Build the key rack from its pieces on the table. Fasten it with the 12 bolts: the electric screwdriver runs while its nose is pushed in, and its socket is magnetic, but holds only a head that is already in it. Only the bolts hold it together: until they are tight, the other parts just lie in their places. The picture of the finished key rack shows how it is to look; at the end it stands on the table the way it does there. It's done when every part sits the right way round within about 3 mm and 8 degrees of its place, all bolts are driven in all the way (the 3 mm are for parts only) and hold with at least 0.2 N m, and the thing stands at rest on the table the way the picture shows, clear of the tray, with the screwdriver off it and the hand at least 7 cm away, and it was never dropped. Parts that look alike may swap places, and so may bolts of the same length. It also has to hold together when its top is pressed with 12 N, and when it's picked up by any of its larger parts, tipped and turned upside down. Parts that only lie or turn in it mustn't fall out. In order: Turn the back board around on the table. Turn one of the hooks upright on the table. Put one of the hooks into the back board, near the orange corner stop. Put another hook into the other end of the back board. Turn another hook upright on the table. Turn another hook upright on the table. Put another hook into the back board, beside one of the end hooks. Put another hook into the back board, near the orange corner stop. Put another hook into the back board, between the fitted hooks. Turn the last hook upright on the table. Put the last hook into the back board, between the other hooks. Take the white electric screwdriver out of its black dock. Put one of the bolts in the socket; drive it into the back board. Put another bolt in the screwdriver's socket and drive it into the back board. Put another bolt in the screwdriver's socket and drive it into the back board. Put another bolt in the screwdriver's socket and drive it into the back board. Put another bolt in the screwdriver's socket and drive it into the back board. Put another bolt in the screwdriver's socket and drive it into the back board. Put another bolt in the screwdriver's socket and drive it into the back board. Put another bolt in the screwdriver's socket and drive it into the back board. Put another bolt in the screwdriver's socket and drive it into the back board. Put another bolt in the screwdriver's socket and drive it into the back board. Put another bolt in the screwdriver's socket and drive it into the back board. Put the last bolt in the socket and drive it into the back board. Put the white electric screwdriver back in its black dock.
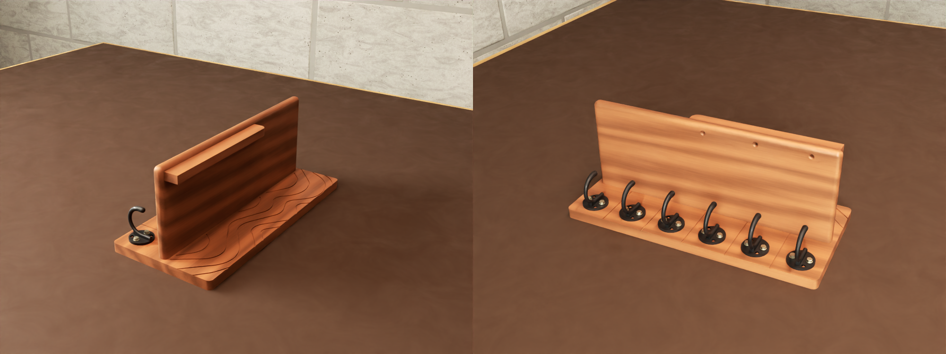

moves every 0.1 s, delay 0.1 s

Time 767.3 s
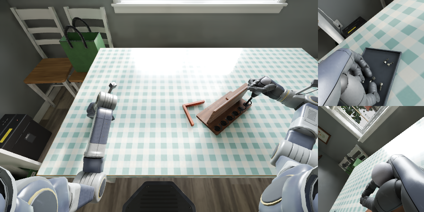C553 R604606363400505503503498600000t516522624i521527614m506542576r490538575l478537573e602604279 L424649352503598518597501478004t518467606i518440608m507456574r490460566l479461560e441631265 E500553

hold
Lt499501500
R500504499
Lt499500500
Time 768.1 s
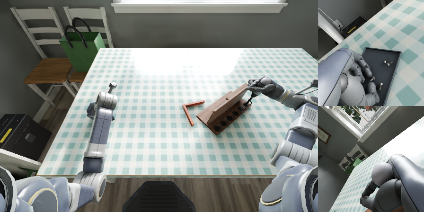C553 R604606363400505503503498600000t516522624i521527614m506542576r490538575l478537573e602604279 L424650352503598518597501478004t517467605i518440607m507456574r490460566l479461560e441631264 E500553

R501504499 Lm500500497l501500497
Lt500501501i500498501m499500502r500500502l500500501
Lt500502502m499500502r500500502
R500504499 Lm500500502r500500502l500500502
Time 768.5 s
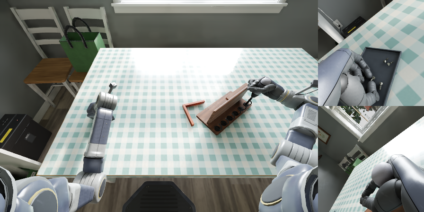C553 R604606363400505503503498600000t516522624i521527614m506542576r490538575l478537573e602604279 L424650352503598517597501477000t518465605i519443607m507456571r490460563l479461557e441631264 E500553

Li499498501m500500502
Lt500499502i500502501
Lt499496501i500504500m500500501
Li501505500
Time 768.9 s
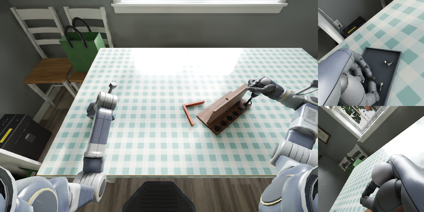C553 R604607363400505503503498600000t516522624i521527614m506542576r490538575l478537573e602604279 L424649352503598518597502478002t518465606i518441608m506456574r490460566l479461559e441631264 E500553

Lt500497500i501505500
Li500505500
hold
Li500501500
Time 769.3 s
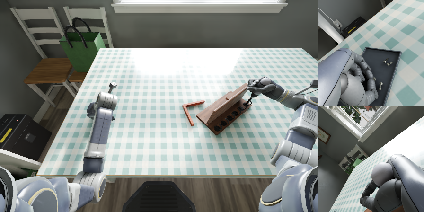C553 R604607363400505503503498600000t516522624i521527614m506542576r490538575l478537573e602604279 L424649352503598518597502477000t517461606i519447608m506456574r490460566l479461559e441631264 E500553

Lt500499499i500502499m500500499r500500499
Li501503498m500500497r500500497l500500498
R500501499501499500500 Lt501498499
R499498498500498500500 Lm500500497r500500497l501500497
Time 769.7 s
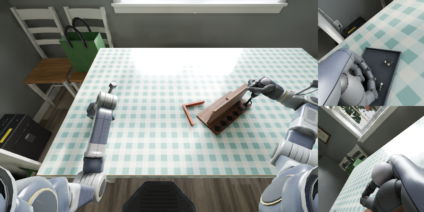C553 R604607363400505503503498600000t516522624i521527614m506542576r490538575l478537573e602604279 L424650352502598518597502478000t517461606i519448608m506456573r490460565l479461559e441631264 E500553

R499497498500497500500 L500498499t500498499m500500497r500500497
R499498497501496500500 L500495499m500500497l500499498
R499497497501497500500 L499492499m500500497r499499498l500499498
R499496498 L499491499m500500497
